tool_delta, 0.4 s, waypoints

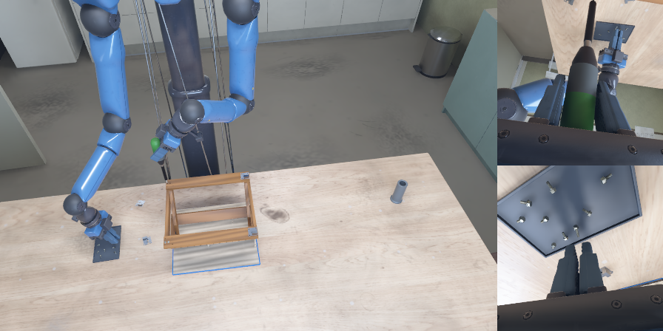R -540 1248 770, 32 95 -2, 14 -2 99, 8. L -338 931 911, -65 76 -3, 5 1 -100, 38. Base. Camera 2051, -2 74 67, 100 3 0

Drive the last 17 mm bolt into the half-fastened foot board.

R506500515501501496501 L500500500500500500490 B500500500
